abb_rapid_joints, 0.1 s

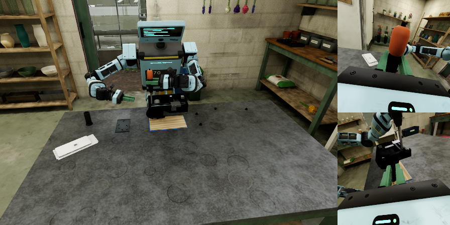R joints 76 63 -49 98 -31 54 -80, 527 -221 962, 17 97 -16, 99 -17 0, 12. L joints 97 4 -40 65 -61 65 -59, 588 -108 1109, -16 -99 0, -99 16 0, 29. Torso joints 364. Base. Camera 1697 -108 1593, -84 9 -54, 11 99 0
T_ROB_R: MoveAbsJ [75.8,63.3,-48.7,97.9,-31.1,54.1,-80.0], vmax, fine, tool0;
T_ROB_R: g_MoveTo 11.7;
T_ROB_L: MoveAbsJ [97.2,4.0,-39.7,65.3,-61.0,64.6,-59.0], vmax, fine, tool0;
T_ROB_L: g_MoveTo 29.2;
Set_torso [364.0];
Set_base [0.0,0.0,0.0];

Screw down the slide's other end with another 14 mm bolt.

T_ROB_R: MoveAbsJ [75.7,63.3,-48.7,98.0,-31.1,54.1,-80.0], vmax, fine, tool0;
T_ROB_L: MoveAbsJ [97.1,4.2,-39.7,65.7,-61.1,64.5,-58.9], vmax, fine, tool0;
T_ROB_L: g_MoveTo 0.2;
Set_base [0.1,0.2,0.0];
